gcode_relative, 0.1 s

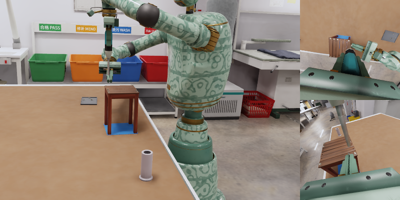R 472 62 222, 9 89 -44, 100 -10 1, 2. L 481 86 404, -1 1 -100, -8 -100 -1, 34. Base. Camera 620 1620 588, -21 -94 -28, -98 21 5

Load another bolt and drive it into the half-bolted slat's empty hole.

T1 G91 G1 X2.3 Y-10.5 Z-3.2 A1.5 B-0.3 C1.5 S0.0
T2 G91 G1 X-1.6 Y-13.7 Z0.1 A-0.1 B0.1 C-5.2 S0.0
